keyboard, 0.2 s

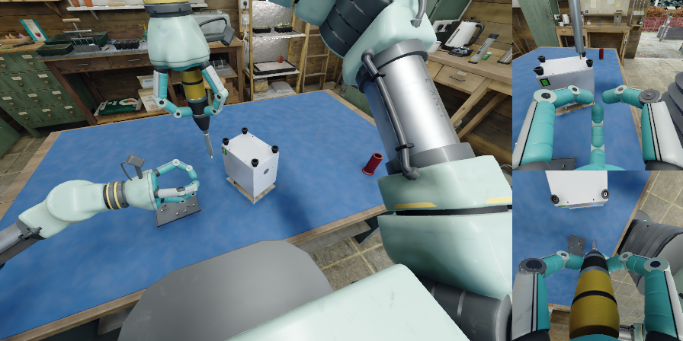R -115 181 327, 3 100 -2, 15 -2 -99, 31, tips 0 -30 135, 21 9 133, -17 7 131. L -148 350 289, 90 19 39, 43 -49 -75, 14, tips 0 16 133, 13 -8 132, -13 -7 133. Base. Head -19 47. Camera 569, 0 73 68, 100 0 0

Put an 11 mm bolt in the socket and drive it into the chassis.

R> d20 f3 w40 e1 x15 L> a27 f17 w2 j7
